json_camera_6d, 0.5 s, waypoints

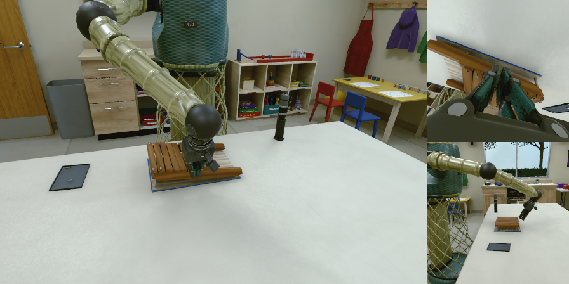R -61 81 806, -16 56 81, -94 17 -30, 6. Base. Camera 517, 2 -89 -45
{"arm": {"position": [-0.061, 0.081, 0.806], "rotation": [0.305, 0.813, -0.496, -0.939, 0.169, -0.301], "gripper": 0.006}, "base": [0.000, 0.000, 0.000]}

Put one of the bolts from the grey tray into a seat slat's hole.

{"arm": {"position": [-0.063, 0.080, 0.814], "rotation": [0.305, 0.814, -0.494, -0.939, 0.170, -0.300], "gripper": 0.000}, "base": [0.000, 0.000, 0.000]}
